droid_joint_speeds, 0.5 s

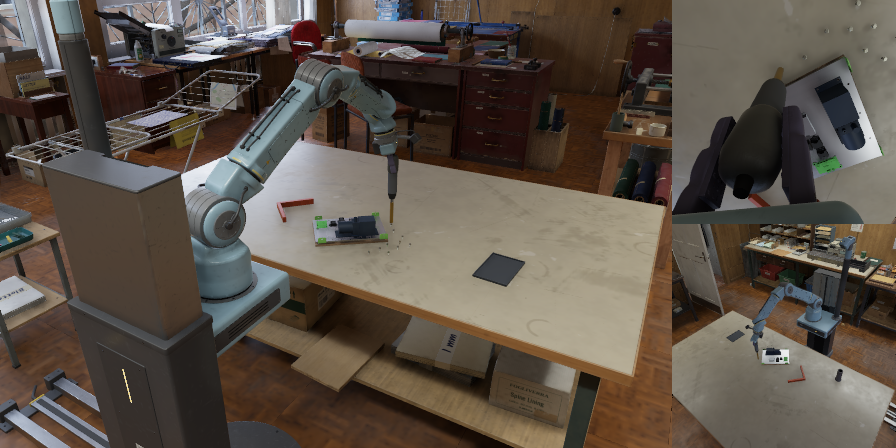R joints 15 49 15 72 -48 68 -120, 699 -126 967, 8 -23 -97, -93 -36 1, 34. Torso joints 526. Base. Camera -697 -812 1543, 75 49 -44, 53 -85 -2

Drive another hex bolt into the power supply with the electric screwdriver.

[0.00, 0.00, 0.00, 0.03, 0.00, -0.03, 0.02, 0.73, 0.000, 0.000, 0.000, 0.000]
